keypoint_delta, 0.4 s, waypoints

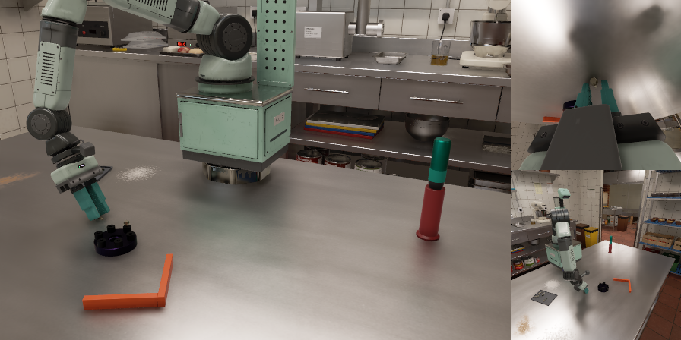R -358 460 922, 44 87 -21, 42 0 91, 22. Camera 480, 0 36 93, 100 0 0

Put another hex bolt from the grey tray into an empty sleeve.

R448530524573426466574426466
